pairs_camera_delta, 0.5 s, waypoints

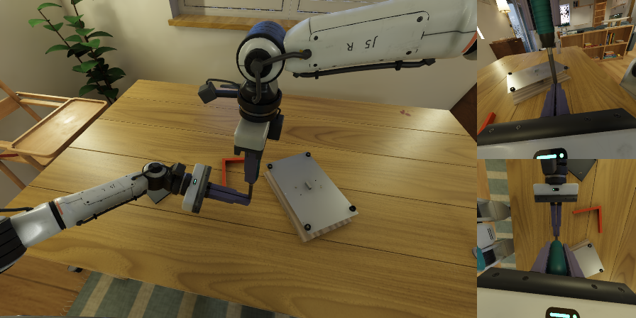R 32 28 457, 0 65 76, 28 -73 63, 31. L 21 117 564, 95 28 14, -12 76 -64, 2. Base. Camera 1359, 0 -65 -76

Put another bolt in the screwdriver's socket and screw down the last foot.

R: position x=+1 y=+1 z=+0 rotation rx=+0.4 ry=-1.3 rz=-1.6 grip=-30 | L: position x=+0 y=+0 z=-1 grip=+7 | base forward=+0 left=+0 turn_left=+0.0
